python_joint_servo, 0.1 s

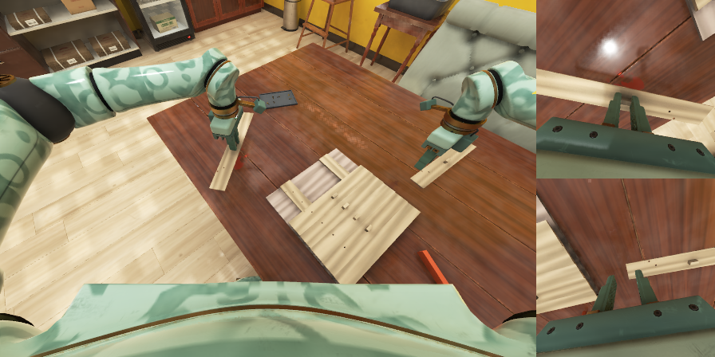R joints 89 70 -87 94 -132 109 -45, 474 -450 79, -13 -8 -99, 56 -83 0, 34. L joints 95 25 -93 88 -127 100 -70, 541 104 80, 1 -1 -100, -98 21 -1, 17. Torso joints 243. Base. Head 0 60. Camera 175 0 500, 50 0 -87, 0 -100 0
right.servo_j([1.553, 1.213, -1.513, 1.638, -2.306, 1.910, -0.785])
right.gripper.move(0.034)
left.servo_j([1.661, 0.440, -1.627, 1.541, -2.216, 1.752, -1.215])
left.gripper.move(0.017)
torso.move(0.243)
base.move(0.000, 0.000, 0.000)
head.move(0.001, 1.046)

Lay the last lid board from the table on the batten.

right.servo_j([1.544, 1.233, -1.491, 1.478, -2.256, 1.834, -0.919])
left.gripper.move(0.010)
